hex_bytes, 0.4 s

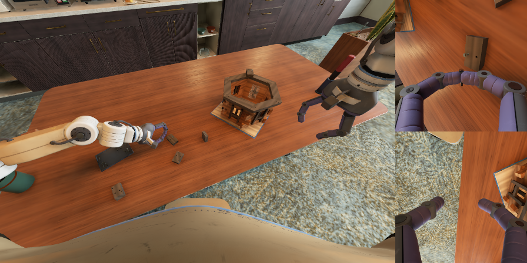R 339 314 236, 0 100 0, -39 0 92, 49, tips 0 -33 146, 0 32 146. L -150 516 344, 50 72 48, -45 69 -57, 0, tips 0 7 129, 0 -6 130. Base. Head 0 55. Camera 574, 0 82 57, 100 0 0

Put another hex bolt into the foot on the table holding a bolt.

8008008008008008009CC8008008008008008008357C483D9098691EBFFF800800800800800800800800800800800
